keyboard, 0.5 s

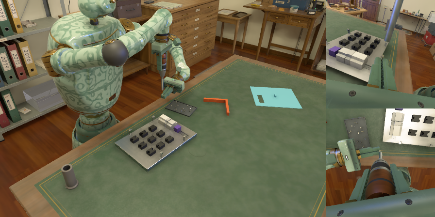R -8 495 1070, 0 100 0, -45 0 -89, 38. L 0 667 1082, -52 19 -83, -85 -1 53, 2. Base. Camera 775, 0 57 82, 100 1 0

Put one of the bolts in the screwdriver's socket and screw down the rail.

R> x10 L> a2 r18 s4 k11 j6 x2
